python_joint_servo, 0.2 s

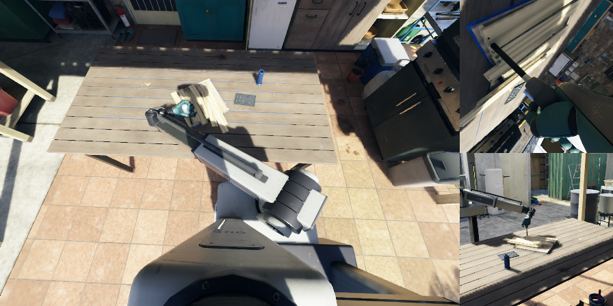R joints -55 74 243 -68 -105 15, 536 373 155, -6 -99 -14, 97 -2 -25, 0, tips 36 65 101, 19 32 73, 6 28 74, -8 26 69, -21 27 67. Torso joints 690. Base. Camera 8 173 884, 36 1 -93, 3 -100 0
arm.servo_j([-0.964, 1.284, 0.243, -1.195, -1.839, 0.263])
arm.gripper.move(0.000)
arm.move_thumb(0.036, 0.065, 0.101)
arm.move_index(0.019, 0.032, 0.073)
arm.move_middle(0.006, 0.028, 0.074)
arm.move_ring(-0.008, 0.026, 0.069)
arm.move_little(-0.021, 0.027, 0.067)
torso.move(0.690)
base.move(0.000, 0.000, 0.000)

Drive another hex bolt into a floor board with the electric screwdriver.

arm.servo_j([-0.965, 1.271, 0.254, -1.222, -1.869, 0.234])
arm.move_thumb(0.034, 0.068, 0.100)
arm.move_index(0.019, 0.030, 0.069)
arm.move_ring(-0.008, 0.028, 0.053)
arm.move_little(-0.016, 0.028, 0.050)
